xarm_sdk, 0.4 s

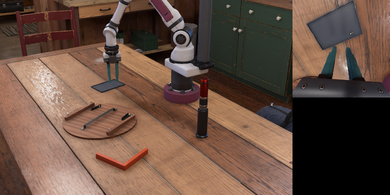R 236 -248 815, 0 -1 -100, -95 31 0, 25. Camera 964 1347 1509, -45 -79 -41, -86 50 -2
arm.set_servo_cartesian([236.2, -248.3, 815.0, 180.0, -0.7, -107.9])
arm.set_gripper_position(269)

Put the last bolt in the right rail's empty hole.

arm.set_servo_cartesian([201.7, -282.3, 799.2, 180.0, 0.1, -89.2])
